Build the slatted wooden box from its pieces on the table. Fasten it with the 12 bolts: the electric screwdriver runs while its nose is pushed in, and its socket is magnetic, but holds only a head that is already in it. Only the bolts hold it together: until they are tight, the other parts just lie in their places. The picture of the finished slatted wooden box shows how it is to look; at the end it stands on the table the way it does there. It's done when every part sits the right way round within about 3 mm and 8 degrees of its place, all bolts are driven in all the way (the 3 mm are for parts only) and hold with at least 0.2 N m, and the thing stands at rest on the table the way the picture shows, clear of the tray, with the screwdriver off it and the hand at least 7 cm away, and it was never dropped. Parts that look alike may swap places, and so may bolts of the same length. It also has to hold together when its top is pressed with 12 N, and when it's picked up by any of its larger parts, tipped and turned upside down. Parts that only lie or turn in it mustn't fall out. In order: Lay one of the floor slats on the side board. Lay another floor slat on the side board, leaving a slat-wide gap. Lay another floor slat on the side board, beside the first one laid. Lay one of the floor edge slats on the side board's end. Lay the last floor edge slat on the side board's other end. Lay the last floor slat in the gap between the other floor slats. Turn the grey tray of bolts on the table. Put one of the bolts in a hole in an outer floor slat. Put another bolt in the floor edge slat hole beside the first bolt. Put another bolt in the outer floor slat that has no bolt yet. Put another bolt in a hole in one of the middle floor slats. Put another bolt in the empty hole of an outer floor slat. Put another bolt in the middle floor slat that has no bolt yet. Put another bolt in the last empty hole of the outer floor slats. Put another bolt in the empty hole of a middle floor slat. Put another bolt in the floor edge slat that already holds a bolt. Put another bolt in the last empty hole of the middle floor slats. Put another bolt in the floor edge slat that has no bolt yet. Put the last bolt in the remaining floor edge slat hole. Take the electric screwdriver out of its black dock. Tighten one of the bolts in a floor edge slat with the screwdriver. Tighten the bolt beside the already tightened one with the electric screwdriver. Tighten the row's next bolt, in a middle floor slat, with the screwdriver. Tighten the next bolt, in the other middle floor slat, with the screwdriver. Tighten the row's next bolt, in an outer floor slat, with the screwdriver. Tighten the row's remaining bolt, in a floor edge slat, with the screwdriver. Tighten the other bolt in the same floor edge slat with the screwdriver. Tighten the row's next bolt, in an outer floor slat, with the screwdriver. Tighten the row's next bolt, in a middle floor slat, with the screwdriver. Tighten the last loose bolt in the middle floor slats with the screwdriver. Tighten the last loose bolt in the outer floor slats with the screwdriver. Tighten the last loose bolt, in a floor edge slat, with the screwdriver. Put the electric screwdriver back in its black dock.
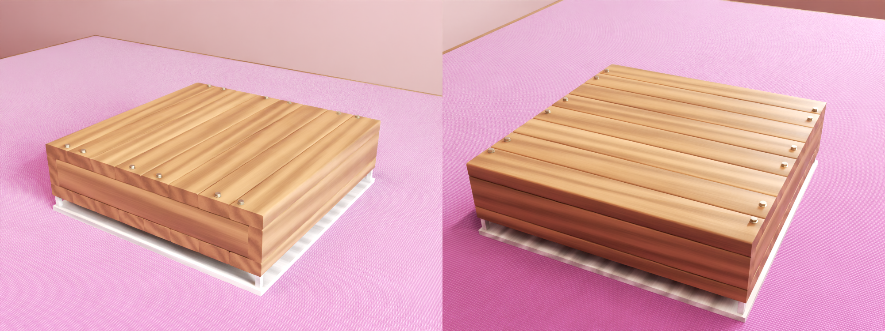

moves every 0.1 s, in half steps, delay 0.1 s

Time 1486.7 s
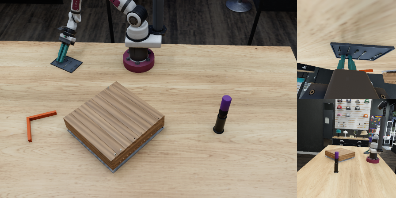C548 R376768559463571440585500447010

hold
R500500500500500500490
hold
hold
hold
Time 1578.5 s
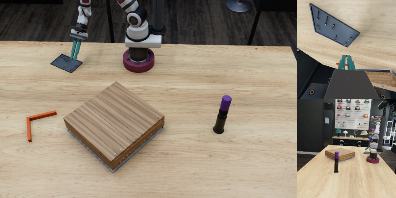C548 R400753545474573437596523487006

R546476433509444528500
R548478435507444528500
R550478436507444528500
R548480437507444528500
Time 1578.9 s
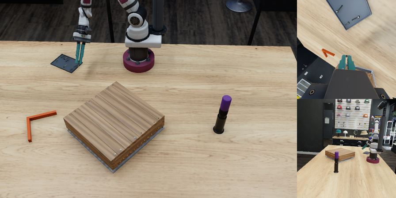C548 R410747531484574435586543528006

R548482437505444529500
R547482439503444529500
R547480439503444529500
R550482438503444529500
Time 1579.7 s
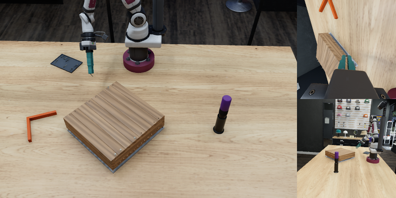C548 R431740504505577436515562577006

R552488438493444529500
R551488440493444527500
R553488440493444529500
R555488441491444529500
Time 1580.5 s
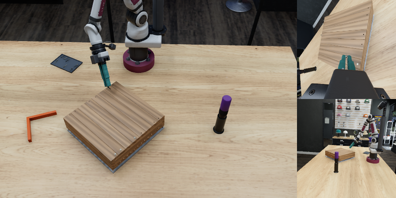C548 R455735478523578441431556547006

R564492438485444526500
R566492438483444525500
R570494439483444525500
R569496441482444523500
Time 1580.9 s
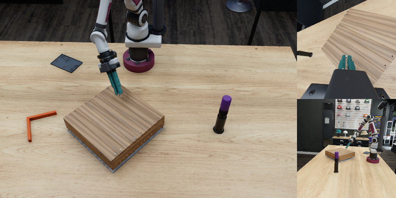C548 R468734465531578445410542508006

R571496441482444523500
R573498442480444523500
R577500443480444523500
R579504443478446521500
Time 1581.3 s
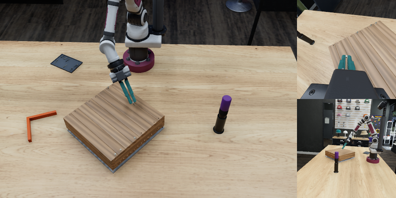C548 R484734453539578450409523466006

R579510443478446519500
R572516450479452517500
R557524463483462513500
R537528476488476508500
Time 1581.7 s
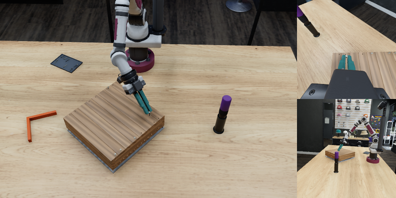C548 R500737442546577455426504433006

R516526489493488503500
R503518496
R500508500
hold
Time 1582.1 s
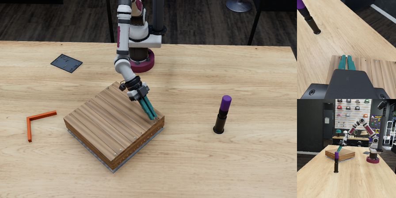C548 R503741440547576456432500427006

hold
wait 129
R500502500
R500506500
R498508500
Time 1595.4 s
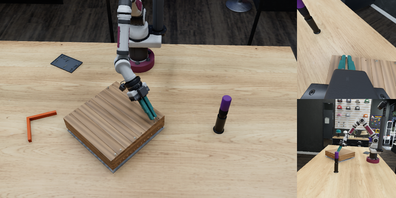C548 R503742440547576456432500427006

R498506500
hold
R500502500
R500502500
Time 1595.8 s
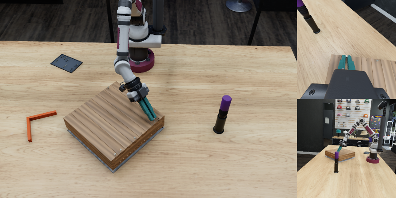C548 R503743440547576456432500427006

R500504500
hold
R500502500
R500502500
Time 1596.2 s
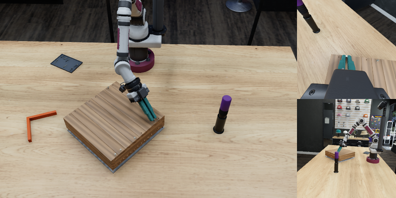C548 R503744440547576456432500427006

R500504500
R500504500
R500506500
R500506500
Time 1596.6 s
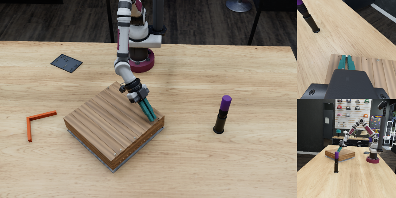C548 R503744440547576456432500427006

R500508502
R500506502
hold
hold
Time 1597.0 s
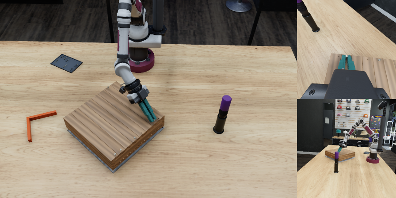C548 R503746440547576456432500427006

R500500500
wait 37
R500500500500500500514
R500500500500500500506
hold
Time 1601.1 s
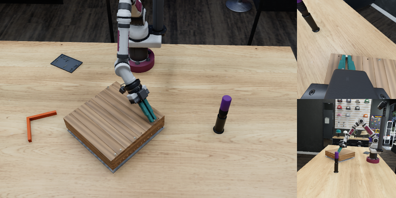C548 R503746440547576456432500427006

hold
hold
hold
hold
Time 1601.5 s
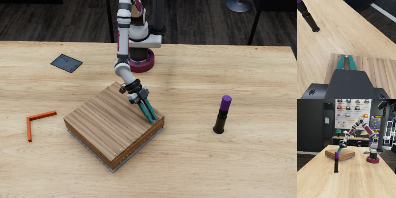C548 R503746440547576456432500427012

hold
hold
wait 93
R500488500
R498474500500502500500
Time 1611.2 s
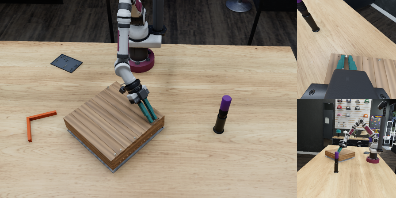C548 R503745440547576456432500427012

R480462511505514497500
R455456527512528490500
R436462540517542483500
R425476548520550479500
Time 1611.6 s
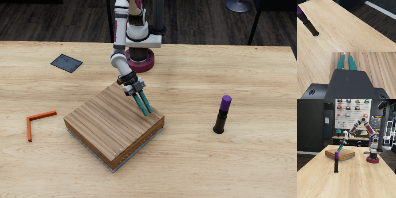C548 R496737444544576453422507438012

R422488553520554477500
R423494556520556477500
R425498556518556477500
R425500556518554477500
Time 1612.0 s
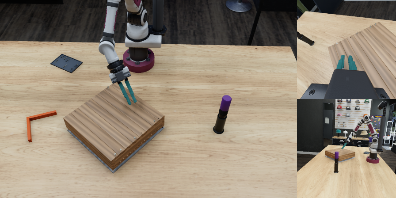C548 R479734455537576447407528475012

R427502558519554475500
R431504557517556475500
R433504557515556474500
R433506559515556474503
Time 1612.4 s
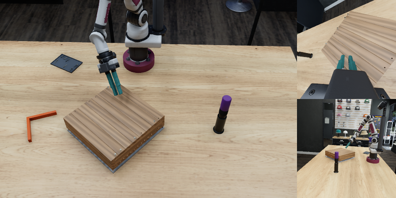C548 R464734467529576442413547517012

R434506562513556474500
R438508562511556471496
R441508561511556471500
R441510561511556471500
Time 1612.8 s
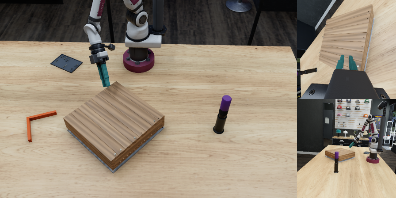C548 R450735481520575437440560552011

R443510561509556473500
R445512561507556473500
R445512561505556470500
R446512562505556470500
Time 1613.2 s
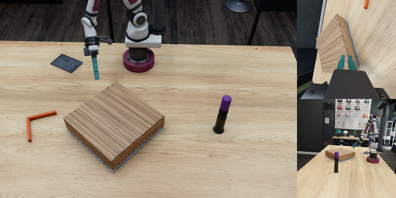C548 R438736494510575435479566572011

R448512562503556470500
R450514562501556470500
R451514560501556470500
R449512560501556472500
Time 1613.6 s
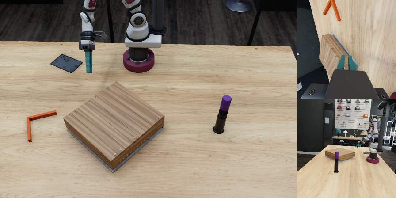C548 R427739507500574433525565572011

R448512562499556471500
R450516562495556471500
R450516562495556471500
R450516562495556471500
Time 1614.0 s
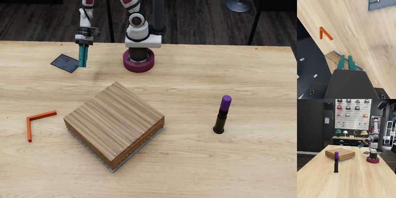C548 R416742520489573433565557551011

R450518564493556472500
R452520565493556472500
R452522567491556472500
R454522567488556474500
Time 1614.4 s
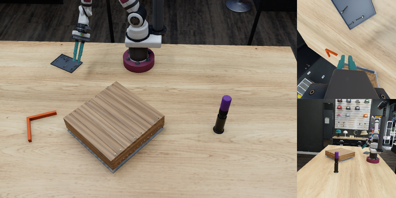C548 R406745534477573435590542516011

R453524569486558473500
R453524569486558473500
R453528569486556475500
R453532571484556475500
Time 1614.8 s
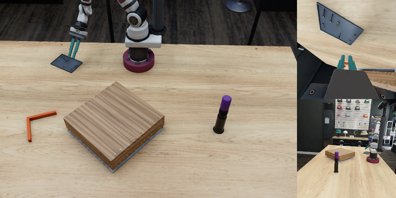C548 R396751548466572439594522473011

R458538568484552477500
R461544562485548481500
R472542546490536486500
R485536526495522493500
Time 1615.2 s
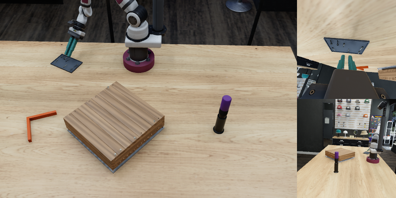C548 R387759562457571444580502440011

R494522511498510498500
R499510506
R500502502
hold
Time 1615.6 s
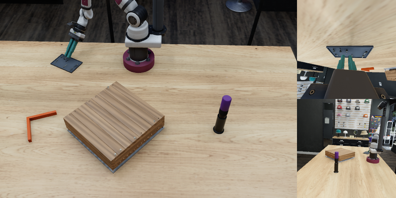C548 R386763564455571446576500435011

hold
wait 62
R500504500
R500512502
R500518502
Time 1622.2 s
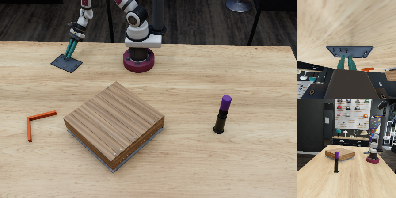C548 R386763564454571446576500435011

R500516502
R500512500
R500512500
R500510500
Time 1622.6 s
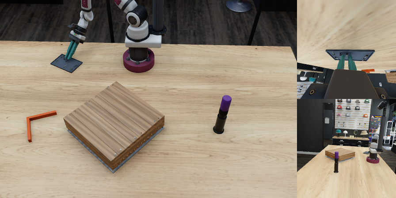C548 R386767565454571446576500435011

hold
hold
R500500500500502500489
hold
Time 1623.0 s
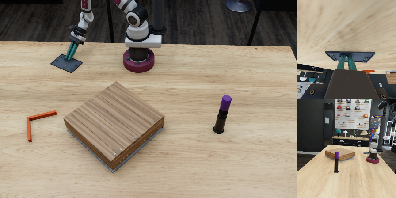C548 R386768565454571446576500435011

hold
hold
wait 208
R502492500
R502476498502498500500
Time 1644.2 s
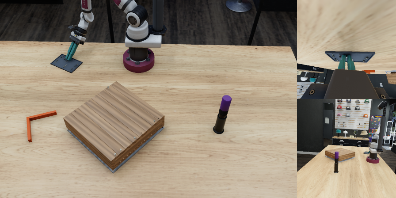C548 R386768565454571447576500435006

R506462489505488505500
R515450474510470514500
R523448461513456521500
R528454454516450525500
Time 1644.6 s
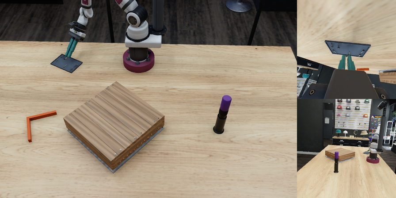C548 R388759561457571445584509446006

R529464450515446529500
R529468450515444529500
R531472453515444529500
R531474453513444531500
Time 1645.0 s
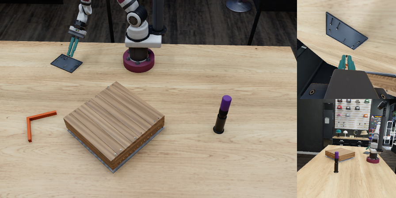C548 R395751551465571438593533485006

R529476450511444530500
R529478450511444530500
R531480453511444532500
R530482455509446532500
